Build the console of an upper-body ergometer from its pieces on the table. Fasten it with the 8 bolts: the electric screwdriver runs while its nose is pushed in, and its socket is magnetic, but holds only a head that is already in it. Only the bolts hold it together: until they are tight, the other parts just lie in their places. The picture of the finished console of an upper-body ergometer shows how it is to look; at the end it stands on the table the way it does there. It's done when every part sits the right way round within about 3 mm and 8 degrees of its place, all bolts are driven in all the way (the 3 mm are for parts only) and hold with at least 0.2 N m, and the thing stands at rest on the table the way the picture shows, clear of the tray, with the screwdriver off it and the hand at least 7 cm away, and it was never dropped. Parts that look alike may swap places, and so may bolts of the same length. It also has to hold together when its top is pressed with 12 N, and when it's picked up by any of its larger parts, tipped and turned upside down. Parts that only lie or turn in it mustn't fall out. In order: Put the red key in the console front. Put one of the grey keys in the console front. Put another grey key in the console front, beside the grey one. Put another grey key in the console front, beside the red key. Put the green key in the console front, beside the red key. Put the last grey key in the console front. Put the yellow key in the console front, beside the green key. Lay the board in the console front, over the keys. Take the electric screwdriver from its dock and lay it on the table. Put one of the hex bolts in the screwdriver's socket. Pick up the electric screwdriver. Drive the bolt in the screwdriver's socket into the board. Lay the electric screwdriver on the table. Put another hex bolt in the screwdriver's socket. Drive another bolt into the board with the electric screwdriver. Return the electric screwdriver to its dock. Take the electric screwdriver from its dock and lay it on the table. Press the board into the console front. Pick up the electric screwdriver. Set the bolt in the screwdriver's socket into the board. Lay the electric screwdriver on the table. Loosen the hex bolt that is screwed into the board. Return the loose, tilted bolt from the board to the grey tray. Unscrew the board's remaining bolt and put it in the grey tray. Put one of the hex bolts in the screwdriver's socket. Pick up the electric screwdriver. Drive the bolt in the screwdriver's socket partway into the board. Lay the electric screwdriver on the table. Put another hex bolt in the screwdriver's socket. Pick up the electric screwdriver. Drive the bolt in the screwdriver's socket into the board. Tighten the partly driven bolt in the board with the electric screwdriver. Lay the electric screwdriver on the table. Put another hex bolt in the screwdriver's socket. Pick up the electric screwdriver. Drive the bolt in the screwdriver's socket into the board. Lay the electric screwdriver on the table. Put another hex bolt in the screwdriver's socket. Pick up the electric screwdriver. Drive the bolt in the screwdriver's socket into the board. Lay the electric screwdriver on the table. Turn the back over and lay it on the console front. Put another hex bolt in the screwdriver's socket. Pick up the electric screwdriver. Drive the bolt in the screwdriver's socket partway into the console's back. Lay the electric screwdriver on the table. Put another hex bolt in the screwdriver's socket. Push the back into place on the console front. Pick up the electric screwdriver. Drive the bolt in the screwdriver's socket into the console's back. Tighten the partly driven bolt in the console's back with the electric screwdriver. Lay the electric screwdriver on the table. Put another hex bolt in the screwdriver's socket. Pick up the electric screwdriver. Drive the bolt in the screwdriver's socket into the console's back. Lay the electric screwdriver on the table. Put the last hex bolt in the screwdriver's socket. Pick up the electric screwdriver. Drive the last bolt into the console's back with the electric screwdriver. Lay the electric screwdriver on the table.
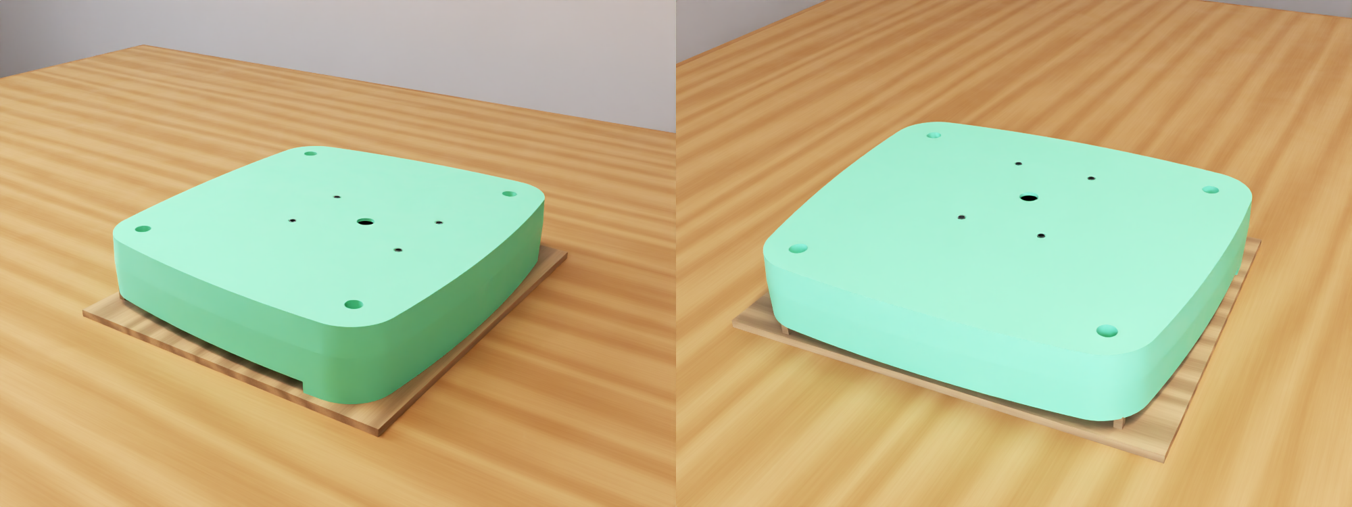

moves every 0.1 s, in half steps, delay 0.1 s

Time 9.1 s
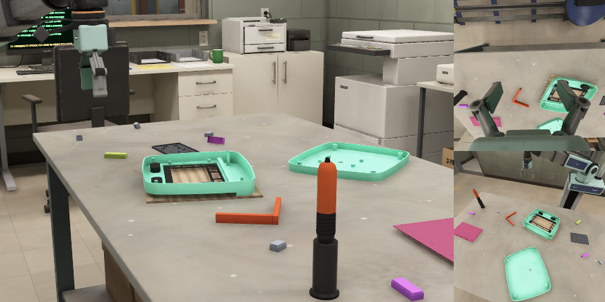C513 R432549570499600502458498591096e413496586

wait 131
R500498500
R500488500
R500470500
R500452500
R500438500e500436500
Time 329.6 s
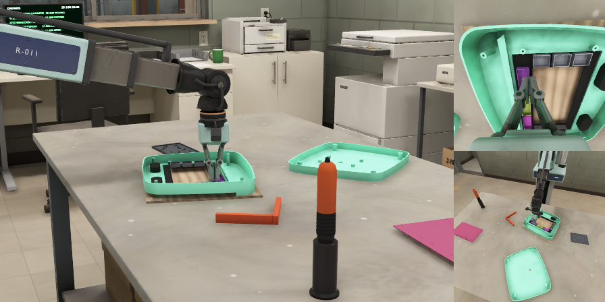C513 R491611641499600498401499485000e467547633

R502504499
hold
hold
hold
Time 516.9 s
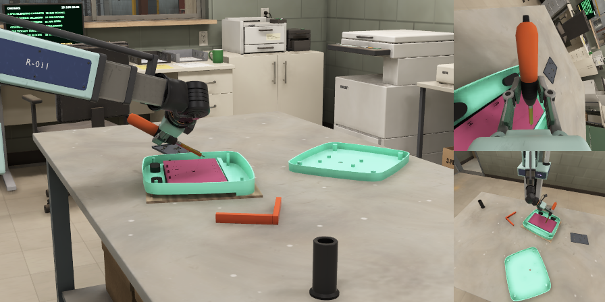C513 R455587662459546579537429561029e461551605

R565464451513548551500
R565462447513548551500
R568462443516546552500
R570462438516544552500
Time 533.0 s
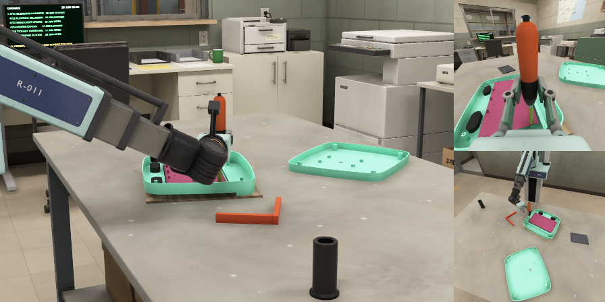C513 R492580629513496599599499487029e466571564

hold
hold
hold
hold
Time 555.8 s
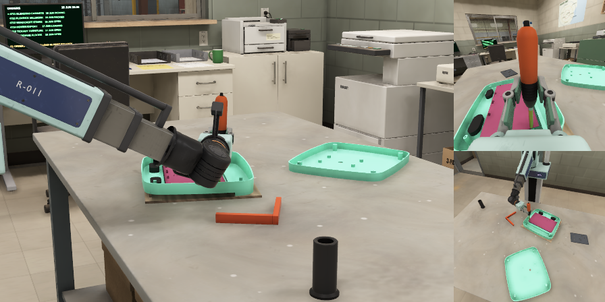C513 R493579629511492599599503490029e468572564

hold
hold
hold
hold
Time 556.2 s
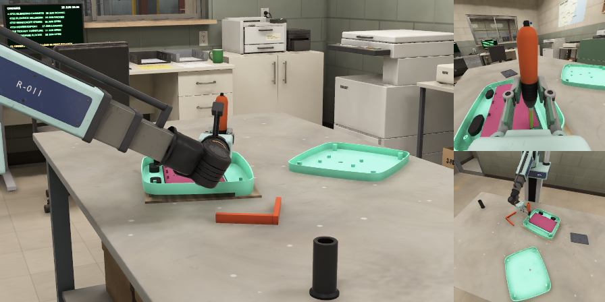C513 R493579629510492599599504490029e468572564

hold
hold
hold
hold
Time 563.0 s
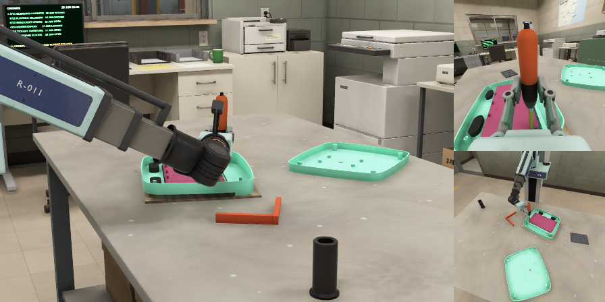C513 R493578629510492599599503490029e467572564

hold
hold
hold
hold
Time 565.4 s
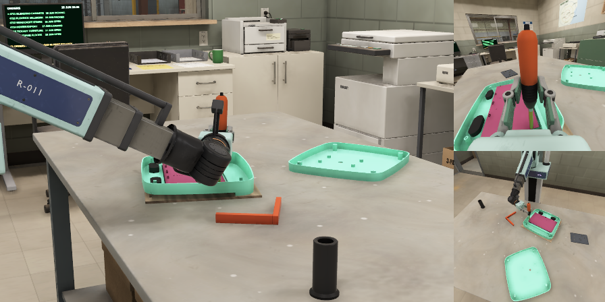C513 R493578629510492599599503490029e468571563

hold
R498504501
hold
hold
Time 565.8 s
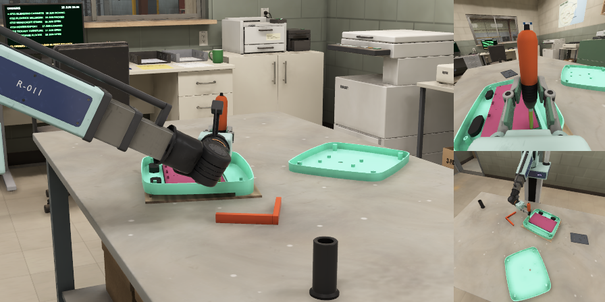C513 R493578629510492599599503490029e468572564

hold
R499504503497500499500
hold
hold
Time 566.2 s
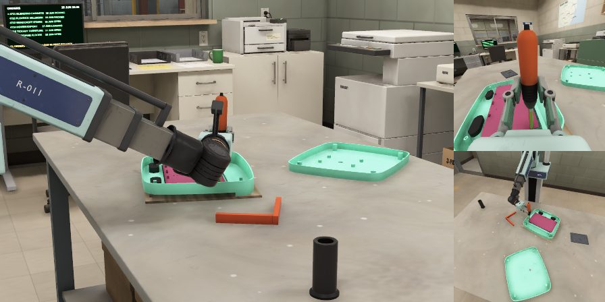C513 R493578629510491599599503490029e468572564

hold
hold
hold
R500504500
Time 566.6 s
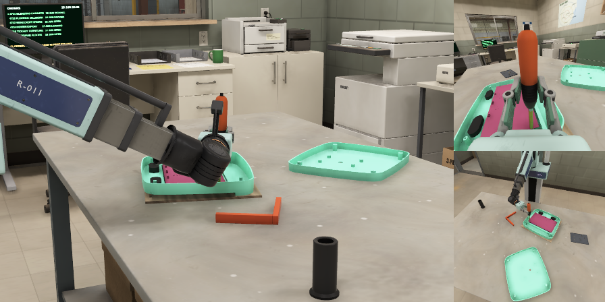C513 R493578629511491599599503490029e467572564

hold
hold
hold
hold
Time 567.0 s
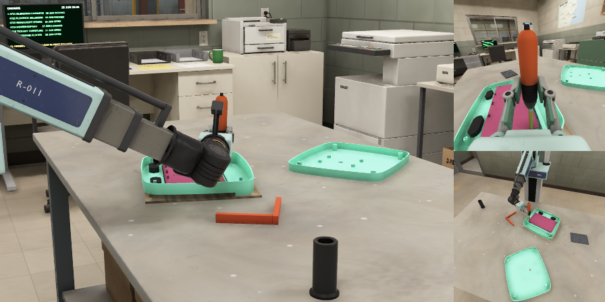C513 R493578629511491599599503490029e468572564

R498504501
hold
hold
hold
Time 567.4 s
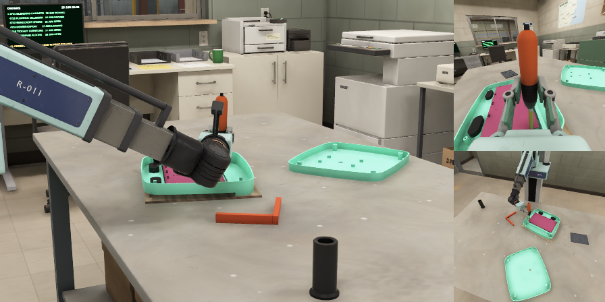C513 R493578629510491599599503490029e467572564

hold
hold
hold
hold
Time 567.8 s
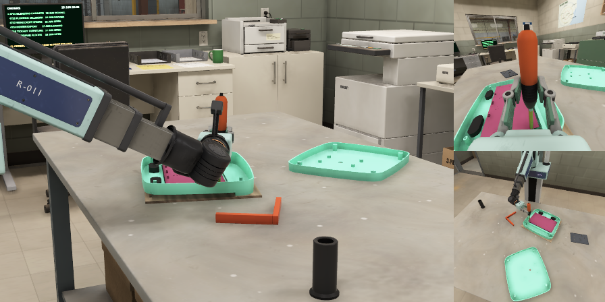C513 R493578629511491599599503490029e467572564

hold
hold
hold
hold
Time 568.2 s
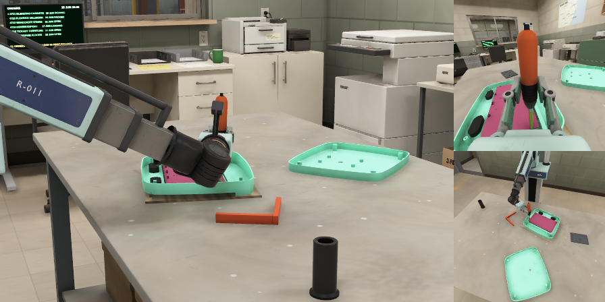C513 R493578629510491599599503490029e468572564

hold
hold
hold
hold
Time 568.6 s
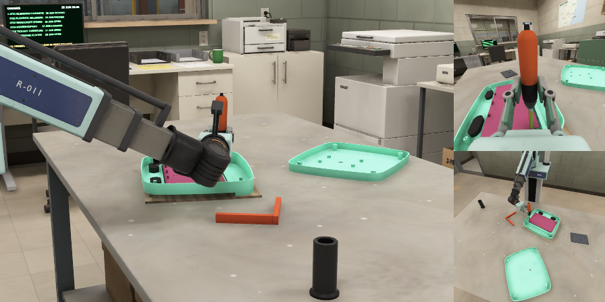C513 R493578629511491599599503490029e467572564

hold
hold
hold
hold
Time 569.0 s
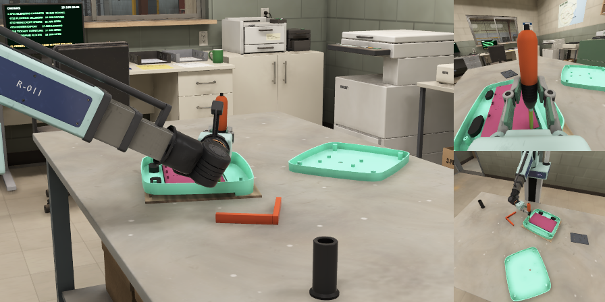C513 R493578629511491599599503490029e467572564

hold
hold
hold
hold
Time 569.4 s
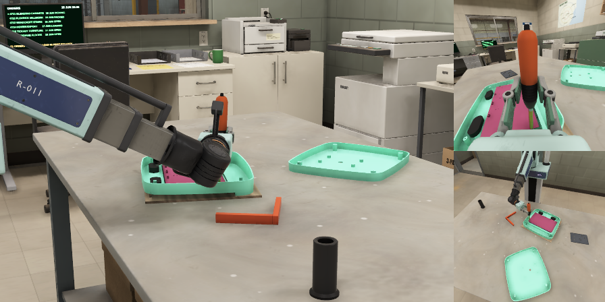C513 R493578629511491599599503489029e467572564

hold
hold
hold
hold
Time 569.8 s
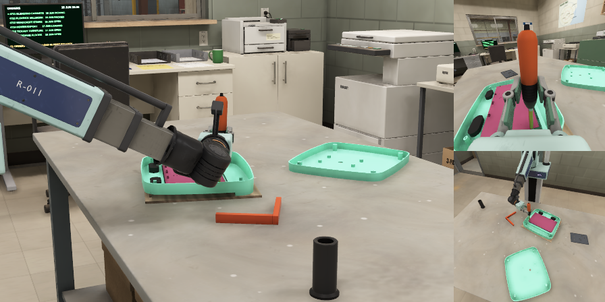C513 R493578629510491599599503490029e468572564

hold
hold
hold
hold
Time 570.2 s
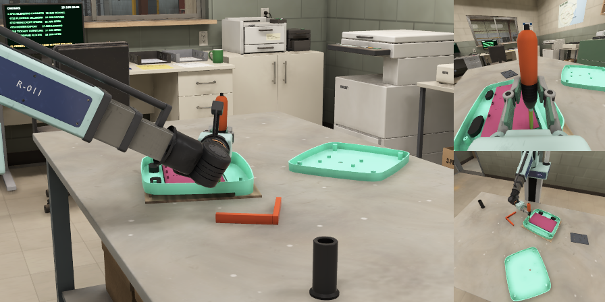C513 R493578629510491599599503490029e468572564

hold
hold
hold
hold
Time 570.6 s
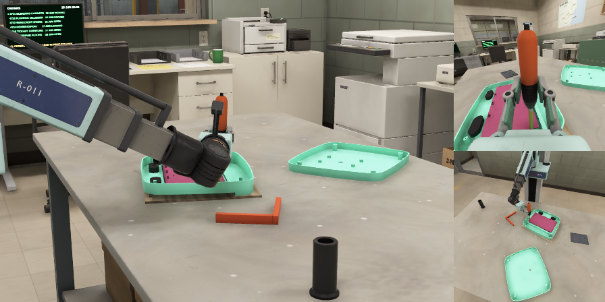C513 R493578629510491599599503490029e468572564

hold
hold
hold
hold
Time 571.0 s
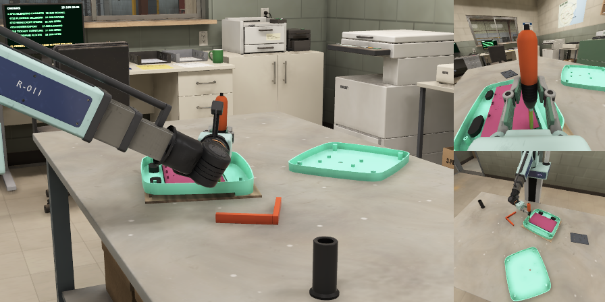C513 R493578629510491599599503490029e468572564

hold
hold
hold
hold
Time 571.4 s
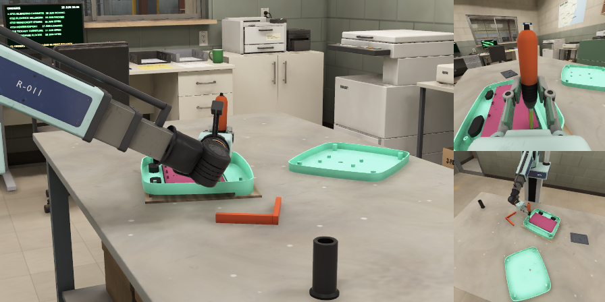C513 R493578629510491599599503490029e468572564

hold
hold
hold
hold
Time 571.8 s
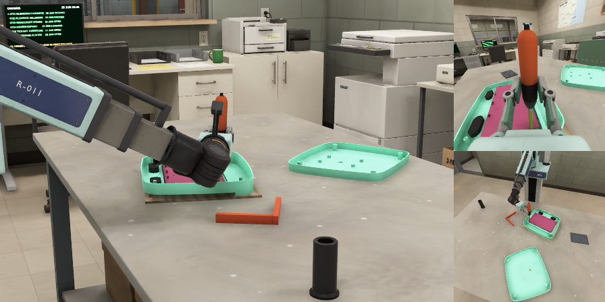C513 R493578629511491599599504490029e468572564

hold
hold
hold
hold
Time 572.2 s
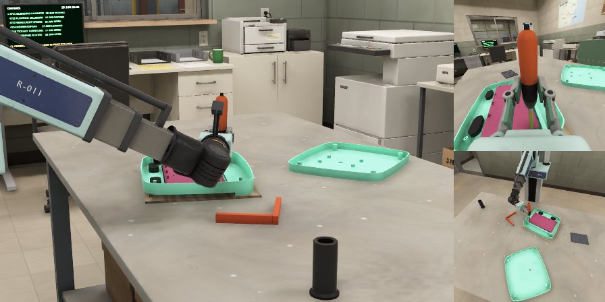C513 R493578629510491599599504490029e468572564

hold
hold
hold
hold
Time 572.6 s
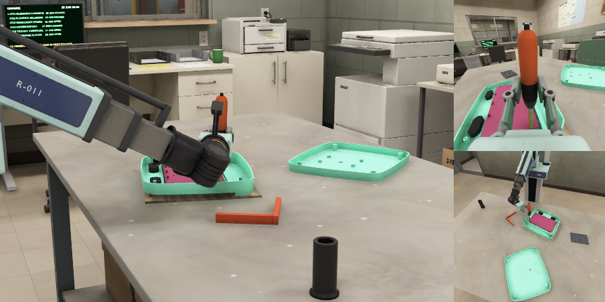C513 R493578629511491599599503490029e467572564

hold
hold
hold
hold
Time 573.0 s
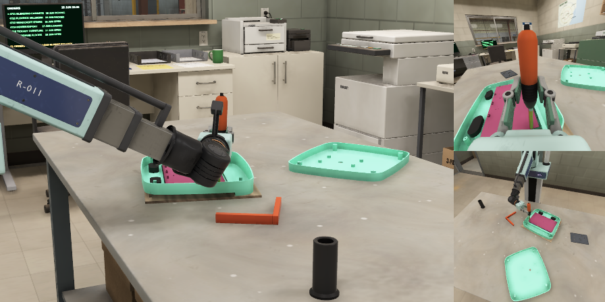C513 R493578629511491599599503489029e467572564

hold
hold
hold
hold
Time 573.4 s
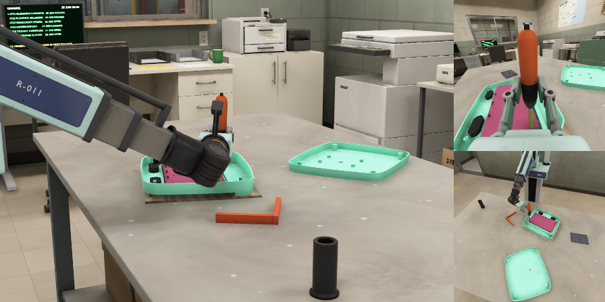C513 R493578629511491599599503490029e467572564

hold
hold
hold
hold
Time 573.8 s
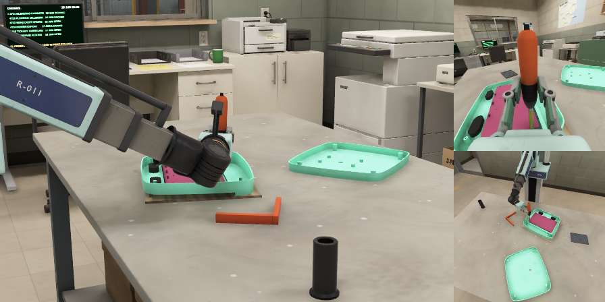C513 R493578629511491599599504490029e468572564

hold
hold
hold
hold
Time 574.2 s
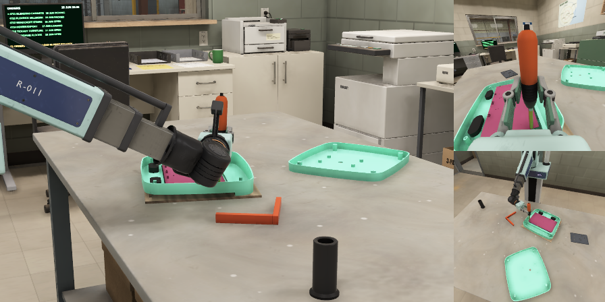C513 R493578629510491599599503490029e468572564

R498506501
R498506501495500498500
R499506503494500496500
R499506503
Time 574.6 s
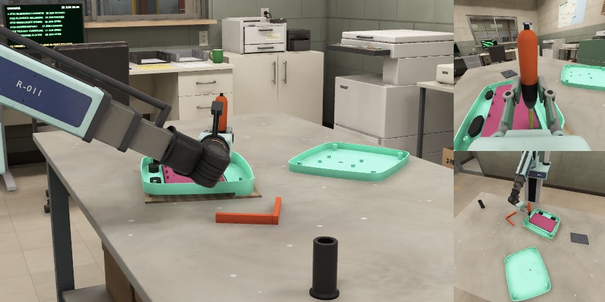C513 R493578629510491599599503490029e467572564

R496508501
R498508501494500496500
R497508503494500496500
hold
